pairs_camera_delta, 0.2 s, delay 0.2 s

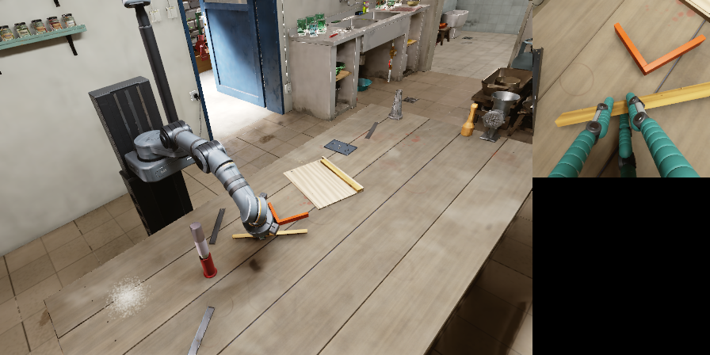R -11 207 1206, 9 38 92, 84 -53 14, 28. Base. Camera 1657, -10 -81 -58

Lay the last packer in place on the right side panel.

position x=+0 y=+1 z=+1 rotation rx=-9.5 ry=+0.7 rz=+0.6 grip=+8 | base forward=+0 left=+0 turn_left=+0.0
